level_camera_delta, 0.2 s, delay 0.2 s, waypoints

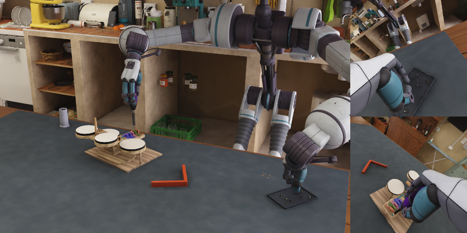R -177 570 1644, 1 100 -1, -29 -1 -96, 25, tips 22 35 153, 34 81 155, 10 81 154. L 414 758 1229, 4 100 3, -3 3 -100, 0, tips 24 -45 133, 27 -72 136, 9 -54 93. Base. Camera 1547, 0 37 93, 100 0 0

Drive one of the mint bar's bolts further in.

R501498500500547501485t501522493i499489497m499489496 L500499500500499500500i500500500m500499499 B501500500
